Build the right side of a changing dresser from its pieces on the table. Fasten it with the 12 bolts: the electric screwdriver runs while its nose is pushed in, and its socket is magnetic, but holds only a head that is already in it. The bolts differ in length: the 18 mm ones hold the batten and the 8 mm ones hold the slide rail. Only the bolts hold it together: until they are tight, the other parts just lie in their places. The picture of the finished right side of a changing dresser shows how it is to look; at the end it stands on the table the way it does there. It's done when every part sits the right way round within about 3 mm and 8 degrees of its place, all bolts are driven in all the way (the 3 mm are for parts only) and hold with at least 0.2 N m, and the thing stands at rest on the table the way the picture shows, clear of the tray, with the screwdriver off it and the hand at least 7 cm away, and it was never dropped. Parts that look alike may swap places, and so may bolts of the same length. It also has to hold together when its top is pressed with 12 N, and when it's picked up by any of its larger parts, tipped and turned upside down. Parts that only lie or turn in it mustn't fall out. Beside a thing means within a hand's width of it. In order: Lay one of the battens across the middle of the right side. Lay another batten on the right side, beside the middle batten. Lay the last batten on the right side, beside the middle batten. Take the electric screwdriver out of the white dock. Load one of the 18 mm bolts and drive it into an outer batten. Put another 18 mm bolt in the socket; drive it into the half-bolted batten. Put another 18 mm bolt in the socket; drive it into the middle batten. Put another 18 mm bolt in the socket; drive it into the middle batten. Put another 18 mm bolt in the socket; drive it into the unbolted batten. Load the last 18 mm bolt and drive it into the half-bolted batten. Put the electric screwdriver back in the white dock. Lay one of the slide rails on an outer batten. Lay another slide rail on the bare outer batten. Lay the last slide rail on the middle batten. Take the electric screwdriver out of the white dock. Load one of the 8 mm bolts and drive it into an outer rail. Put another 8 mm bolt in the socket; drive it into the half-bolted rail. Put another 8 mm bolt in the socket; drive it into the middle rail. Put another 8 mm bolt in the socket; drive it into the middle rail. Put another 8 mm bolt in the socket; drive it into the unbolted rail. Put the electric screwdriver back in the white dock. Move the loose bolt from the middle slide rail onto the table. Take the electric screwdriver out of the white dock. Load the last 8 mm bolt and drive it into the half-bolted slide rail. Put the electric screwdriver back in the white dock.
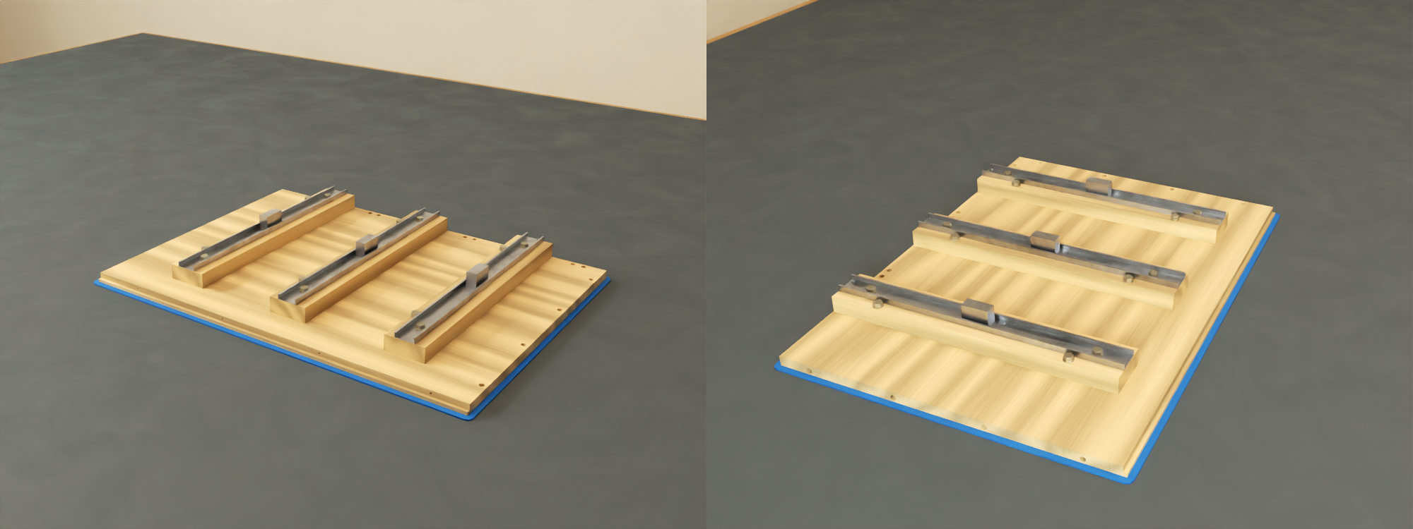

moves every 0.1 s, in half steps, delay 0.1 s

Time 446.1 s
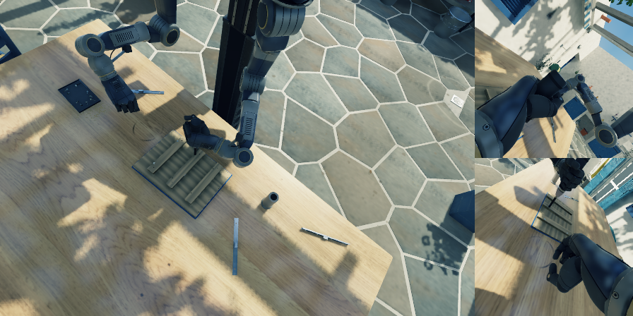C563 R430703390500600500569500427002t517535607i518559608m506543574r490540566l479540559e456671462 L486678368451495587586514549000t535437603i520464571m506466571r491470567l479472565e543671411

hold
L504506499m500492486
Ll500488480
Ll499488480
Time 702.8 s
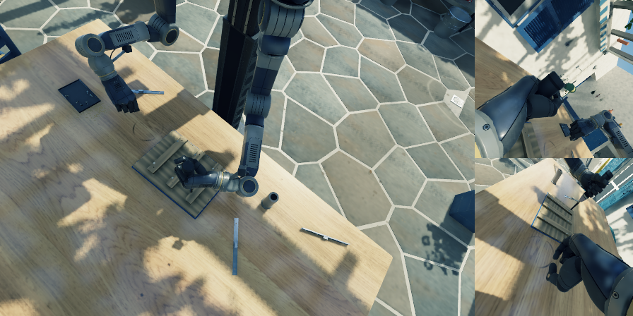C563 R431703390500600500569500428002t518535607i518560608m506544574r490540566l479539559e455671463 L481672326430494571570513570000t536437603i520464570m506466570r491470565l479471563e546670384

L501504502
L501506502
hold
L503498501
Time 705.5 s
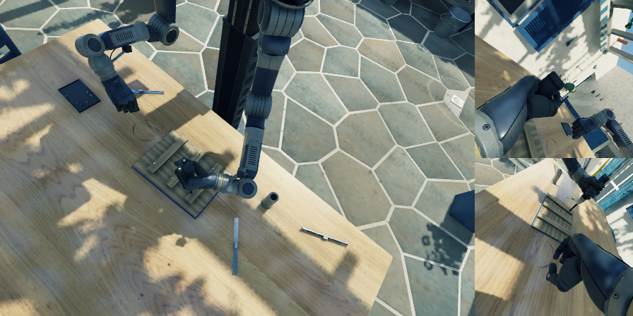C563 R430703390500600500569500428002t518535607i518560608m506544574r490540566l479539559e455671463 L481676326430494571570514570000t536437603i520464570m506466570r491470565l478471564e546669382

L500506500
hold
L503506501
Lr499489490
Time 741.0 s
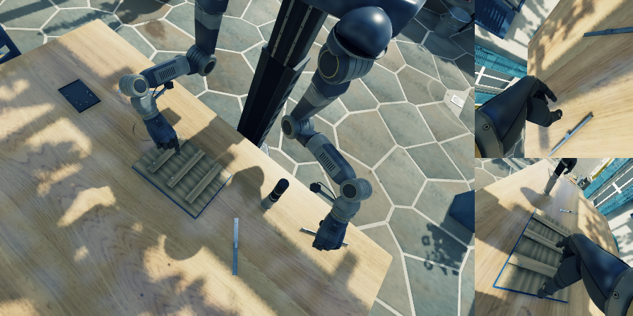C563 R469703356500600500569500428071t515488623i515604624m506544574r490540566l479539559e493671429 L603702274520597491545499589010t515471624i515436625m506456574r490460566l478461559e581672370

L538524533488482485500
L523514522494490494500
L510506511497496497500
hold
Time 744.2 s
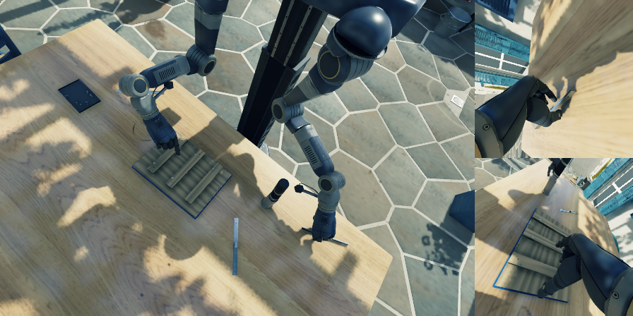C563 R469703356500600500569500428071t515488623i515604624m506544574r490540566l479539559e493671429 L613721281535593486531502595010t515471625i515436625m506456574r490460566l478461559e574670382

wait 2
Lt500494500i500505500
hold
Lt500494500
Lt500495500i501505500
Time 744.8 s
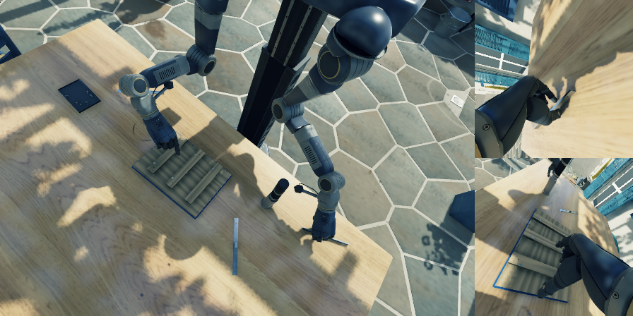C563 R469703356500600500569500428071t515488623i515604624m506544574r490540566l479539559e493671429 L613722281535593486531502595005t515467625i515439626m506456574r490460566l478461559e574670382

Lt500495500i501505500
Lt500495500i501505500
Lt500495500i501505500
Li500505500
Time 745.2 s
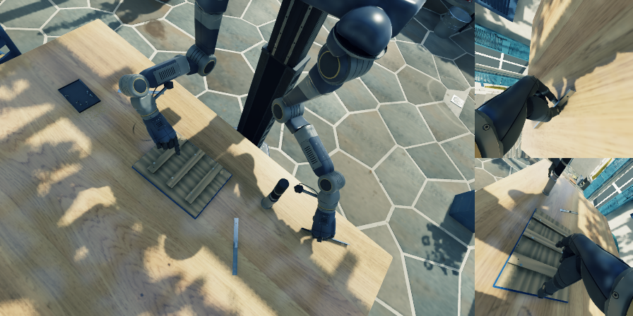C563 R469703356500600500569500428071t515488623i515604624m506544574r490540566l479539559e493671429 L613722281535593486531502595000t515462625i516444626m506456574r490460566l478461559e574670382

Lt500495498i500505498
Lt501491496i501508496m500500497r500500497l501500498
hold
Lt500491497i501508497m500500497r500500497l501499497
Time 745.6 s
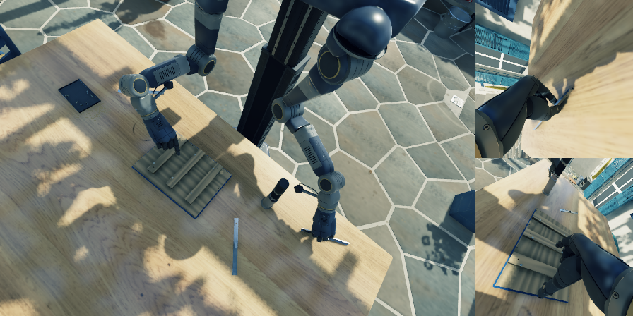C563 R469703356500600500569500428071t515488623i515604624m506544574r490540566l479539559e493671429 L613722281535593486531502595000t515459624i516447625m506456573r490460565l478461559e574670382

Lm500500497r500500497
Lm500500497r500500497l501500498
Lm500500497r500500497l500500498
Lm500500497r500500497l500500498
Lm500500497l500500498
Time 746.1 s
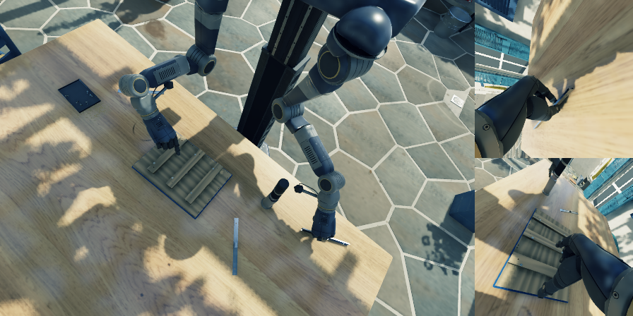C563 R469703356500600500569500428071t515488623i515604624m506544574r490540566l479539559e493671429 L613722281535593486531502595000t515459624i516447625m506456568r490460560l479460555e574670382

Lm500500497r500499497l500499498
Lm500500497l500499498
Ll500499498
Lm500499498r499499499
Ll500499499
Lr500498499
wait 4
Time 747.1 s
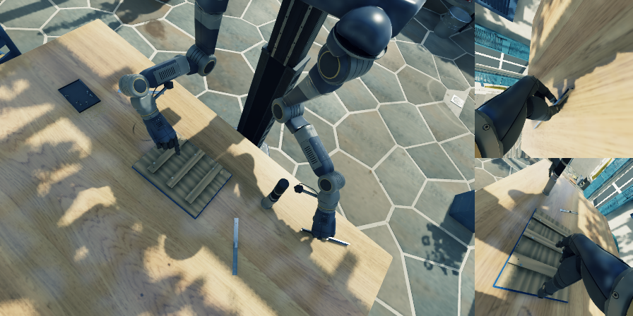C563 R469703356500600500569500428071t515488623i515604624m506544574r490540566l479539559e493671429 L613722281535593486531502595000t515458624i516447625m506455563r490457556l478458551e574670382

hold
hold
hold
Lt501492497
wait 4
Lt501492498
hold
hold
hold
Li502509497
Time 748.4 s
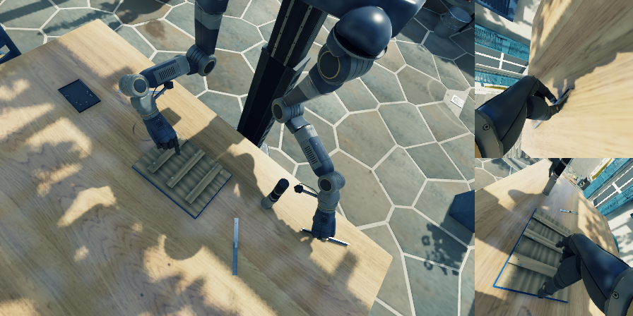C563 R469703356500600500569500428071t515488623i515604624m506544574r490540566l479539559e493671429 L613722281535593486531502595000t515459624i516447625m506455563r490457556l478458551e574670382

hold
hold
hold
hold
hold
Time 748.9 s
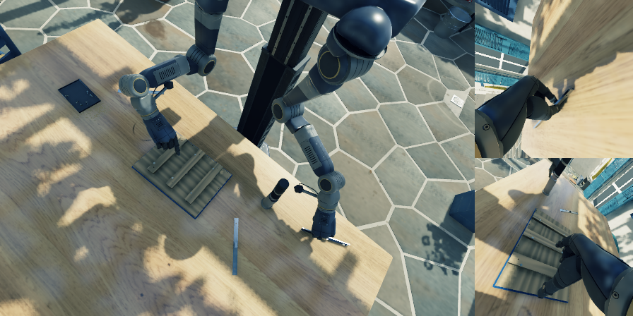C563 R469703356500600500569500428071t515488623i515604624m506544574r490540566l479539559e493671429 L613722281535593486531502595000t516459624i517447625m506455563r490457556l478458551e574670382

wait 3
L501498502
L501494502
L501486502
L500470500
L499454498
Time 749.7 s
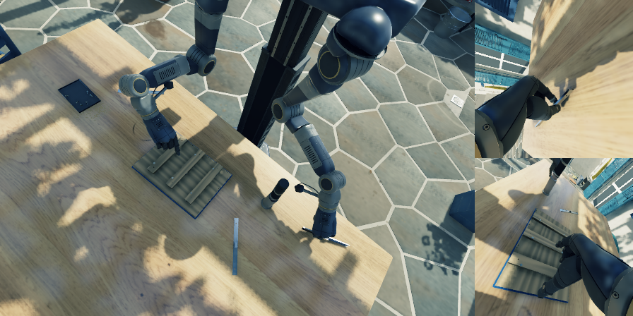C563 R469703356500600500569500428071t515488623i515604624m506544574r490540566l479539559e493671429 L613720281535593486531502595000t516459624i517447625m506455563r490457556l478458551e574670383

L490440491501502502500
L480432480503504503500
L466428470505508507500i500508497
L453428464506512511500
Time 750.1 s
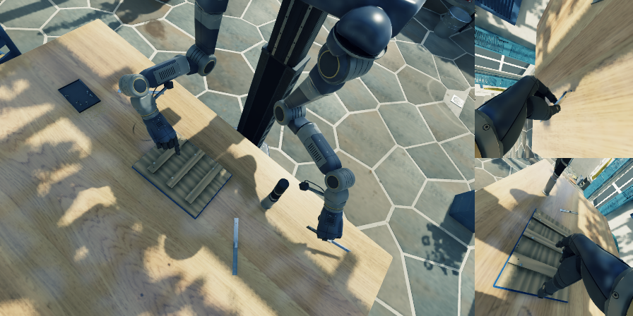C563 R469703356500600500569500428071t515488623i515604624m506544574r490540566l479539559e493671429 L609706278533594487533502594000t515459624i517447625m506455563r490457556l478458551e576670380

L446430462509516514500
L440430464510518516500t502491497
L438430469511520517500
L434432475513522519500
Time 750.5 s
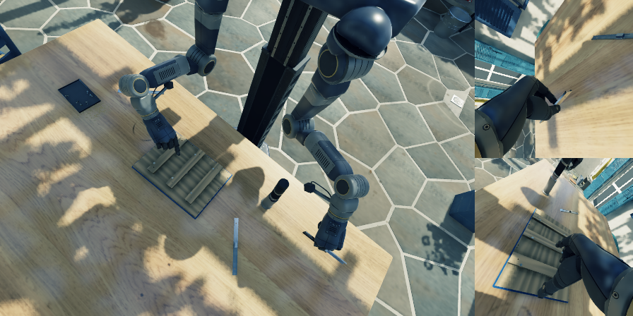C563 R469703356500600500569500428071t515488623i515604624m506544574r490540566l479539559e493671429 L596691270521597490545500590000t515459624i516447625m506455563r490457556l478458551e583672367

L431434480513522519500
L429436485512520521500
L426436489508520523500
L423438492506520523500e516482445
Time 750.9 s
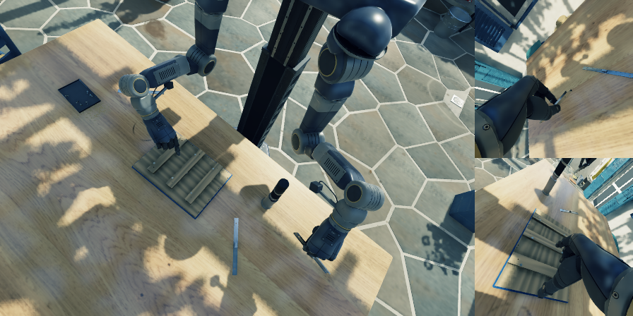C563 R469703356500600500569500428071t515488623i515604624m506544574r490540566l479539559e493671429 L580676265505600497559499581000t515459624i516447625m506455563r490457556l478458551e589670350

L420440497504518524500
L422442503503516526500
L420444508499514528500
L421448510498512529500
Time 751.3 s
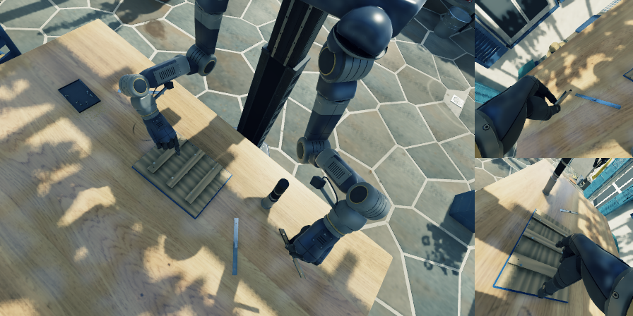C563 R469703356500600500569500428071t515488623i515604624m506544574r490540566l479539559e493671429 L561664265487599500568509572000t515459624i516447625m506455563r490457556l478458551e591666340

L419452512498512530500
L417454517498512530500
L416456522496512529500
L416458526496512531500
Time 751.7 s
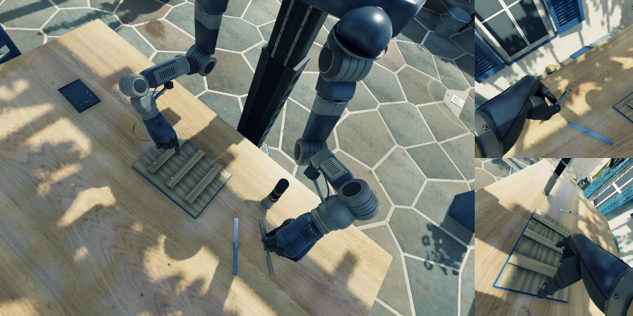C563 R469703356500600500569500428071t515488623i515604624m506544574r490540566l479539559e493671429 L542653267465594501571526565000t515459624i516447625m506455563r490457556l478458551e588665337

L417462530498514530500
L418466532498514530500
L417470536498512530500
R499498503t500504501i500496501 L415474541498512530500
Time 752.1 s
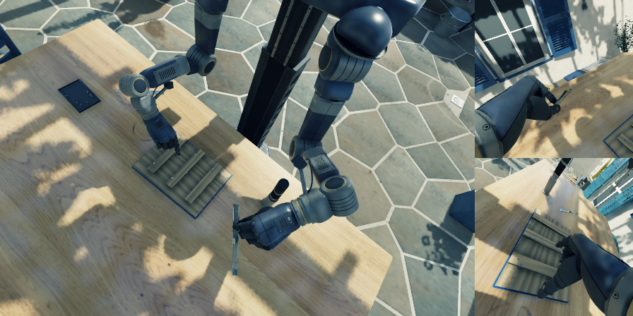C563 R469703356500600500569500428071t515488623i515604624m506544574r490540566l479539559e493671429 L522645274445583505570543558000t515459624i516447625m506455563r490457556l478458551e584666339

R489494504t500512501i500488501 L416478545496512531500
R476490504501500497500t500511501i500488501 L417484547496514531500
R455480506505498496500t500513500i500491499 L419488553498514530500
R436468506506498494500t500512500i500491499 L420494556498512530500
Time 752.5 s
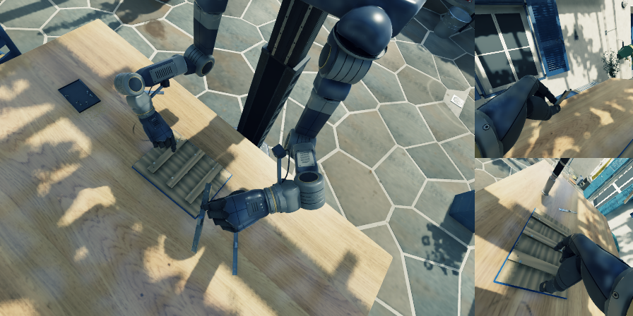C563 R465701356501600501570500428054t515499624i515591626m506544574r490540566l479539559e491671428 L502640284428569510563559550000t515459624i516447625m506455563r490457556l478458551e580668345

R428454501507498491500t500513500i500489500 L424502561497512533500
R425442493509496490500t500513500i500487500 L428508564497514533500
R433434484509496490500t500511500i500488500 L435514568497514533500
R445428477509498490500t500510500i500488500 L439522573497514533500
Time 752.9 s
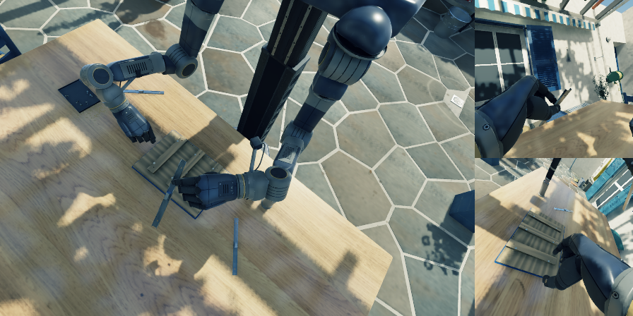C563 R449690356508599508571500430032t515514624i515578625m506544574r490540566l479539559e476666419 L485640298415550517552574543000t515459624i516447625m506455563r490457556l478458551e580670354

R457422469509498490500t500509500i500495500 L445530577497514533500
R465420462509496490500t500508500i500495500e427436450 L452538579499514532500
R475418454509496490500t500499500i500497500e426428459 L463546579498512530500
R484420450511498490500t500504499i501490499m500500498r500501499l500501499e433420461 L471550579497512527500
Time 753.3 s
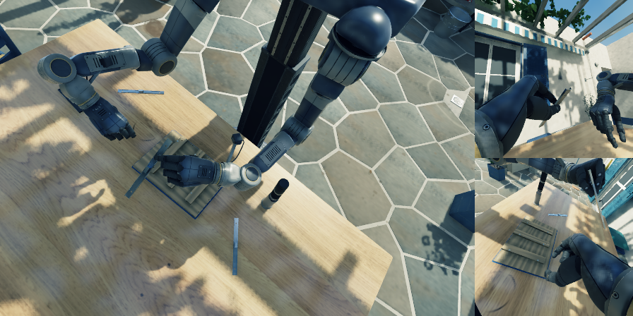C563 R440673348515598515573499432017t515525624i515570625m506544574r490540566l479539559e460654408 L472647315408529526537585537000t516459624i516447625m506455563r490457556l478458551e581671362

R499422445511498490500t501510498i502485497m500500497r500500497l500500497 L480550573497510522500
R515428441509496490500t501513497i502485496m500500497l501500497e468422448 L487550564498506518500
R533438439509496490500t501511497i501492497m500500497r500500497l501500497e477428453 L493538545500504511500
R546450439509498490500t499495502i498511503m500500502r500500502l500500502 L498522529500502506500
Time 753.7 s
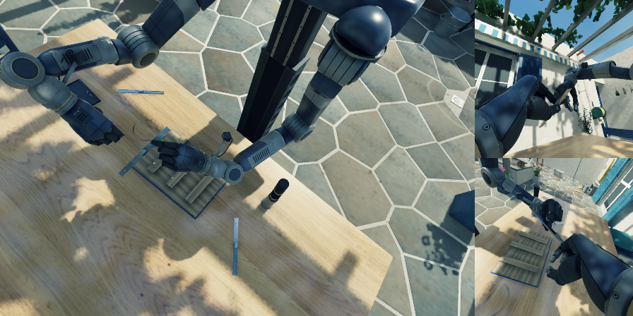C563 R441657336523594524575499434000t516534622i517554622m506544571r490540563l479539557e449636398 L468658330406515532526590534000t516459624i516447625m506455563r490457556l478458551e583671365

R556468444507498491500m500500502r500500502 L501510515499502503500i501507498
R560482453505498492500i498511503
R547492470504500494500m500500502r500500502
R531498485l500500501 Li501508497
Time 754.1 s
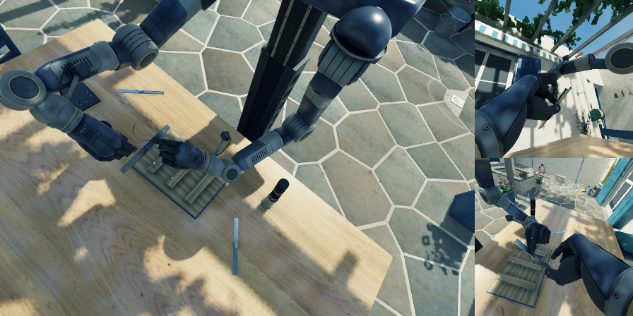C563 R453650324529591530576498435012t515528625i515566626m506544573r490540565l479539559e451627387 L467660333406514533525591533000t516459624i516447626m506455563r490457556l478458551e583672366

R515500495t500499500
hold
Lt501491497
hold
hold
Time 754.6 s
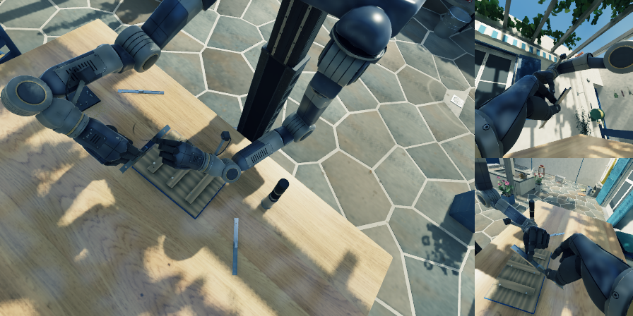C563 R455651322529591530576498435013t515527625i515567626m507544574r490540566l479539560e452627386 L467660333406514533525591533000t516459624i516447625m506455563r490457556l478458551e583672366

hold
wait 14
R505502502505500502500
R507506502509500507500
R511510500515500512500
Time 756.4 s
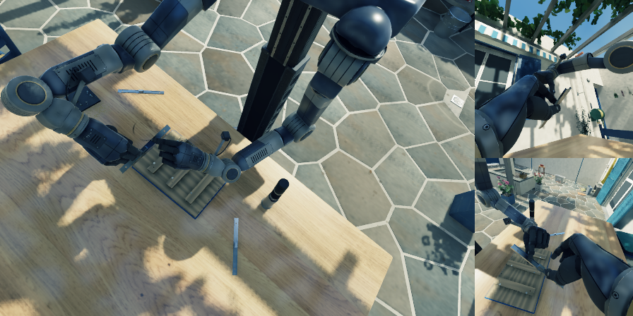C563 R455651323528591532576499435013t515527625i515567626m507544574r490540566l479539560e452627385 L467660333406514533525591533000t516459624i516447625m506455563r490457556l478458551e583672366

R513516502521500516500
R513520502523500517500
R514520503521500516500
R512522509516500514500 Lt500491497
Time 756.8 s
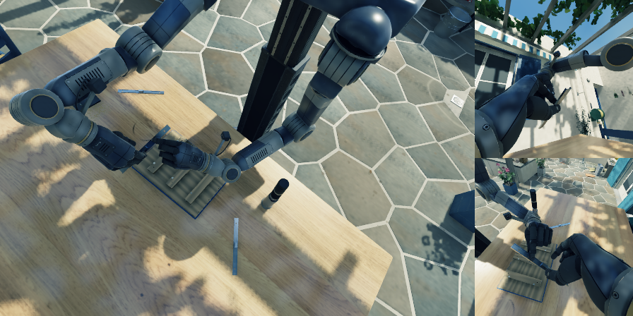C563 R457655323519587545575517436013t515527625i515567626m507544574r490540566l479539560e454625382 L467660333406514533525591533000t516459624i516447625m506455563r490457556l478458551e583672366

R509524512509500507500
R507522514503500503500
R505518515
R503512509
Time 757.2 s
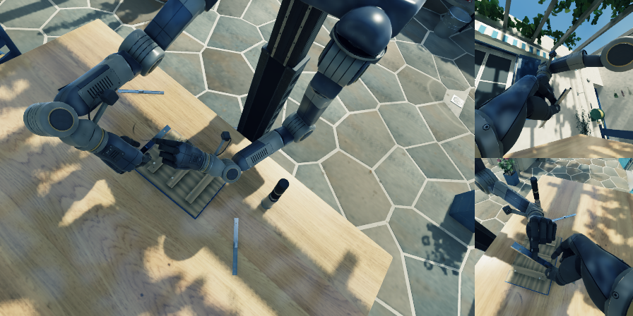C563 R459660325513585552573527438013t515527625i515567626m507544574r490540566l479539560e456627382 L467660333406514533525591533000t515459624i516447625m506455563r490457556l478458551e583672366

R502506506
hold
hold
Rt500506500i500494500
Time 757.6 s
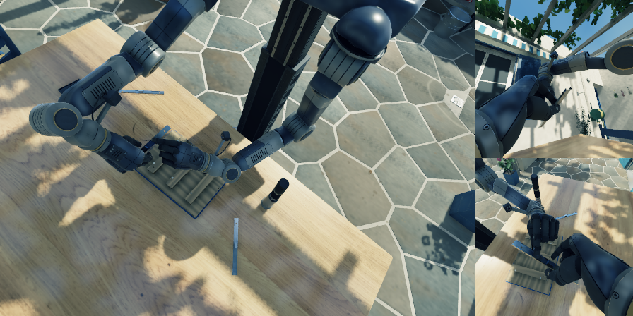C563 R459662326513585552573527437013t515527625i515567626m507544574r490540566l479539560e456629384 L467660333406514533525591533000t515459624i516447625m506455563r490457556l478458551e583672366

hold
Rt500506500i501493500 Lt501491497
Rt500506500i501493500
Rt500505500i501493500
